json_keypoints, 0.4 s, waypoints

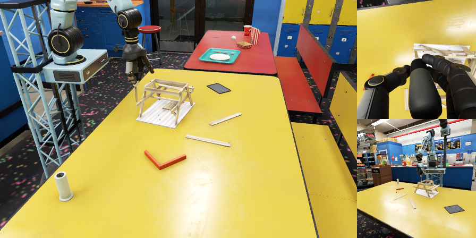R 443 -101 243, 1 5 -100, 26 96 5, 24, tips 0 -21 176, 30 19 177, 0 26 178, -30 107 171. Base. Camera 826 -1326 729, -12 86 -49, 99 14 -1
{"arm": {"points": [441.5, -106.9, 362.9, 437.1, -122.3, 242.0, 448.6, -79.9, 244.2], "thumb": [0.0, -20.8, 175.5], "index": [30.3, 19.3, 177.1], "middle": [0.0, 26.5, 177.9], "ring": [-30.3, 107.5, 170.7]}, "base": [0.0, 0.0, 0.000]}

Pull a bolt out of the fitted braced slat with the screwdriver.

{"arm": {"points": [435.2, -110.4, 362.7, 430.8, -116.9, 242.1, 447.6, -93.1, 243.8], "thumb": [0.0, 3.4, 165.3], "index": [30.3, 0.2, 170.0], "middle": [0.0, 5.6, 170.6], "ring": [-30.3, 107.7, 170.6]}}
